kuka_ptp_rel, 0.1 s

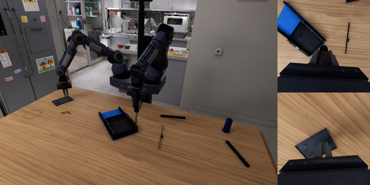R joints 26 46 -31 91 15 33 -100, 373 -526 39, 0 0 -100, -67 75 0, 8. L joints -6 39 -4 89 -21 56 16, 520 193 199, 0 -1 -100, 1 100 -1, 32. Torso joints 552. Base. Camera 1301 503 723, -83 -32 -46, -37 93 3

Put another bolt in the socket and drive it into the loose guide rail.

R: GRIP(8.8)
L: PTP_REL {A1 -0.01, A2 0.13, A3 -0.03, A4 0.12, A5 -0.03, A6 -0.24, A7 0.09}
L: GRIP(0.1)
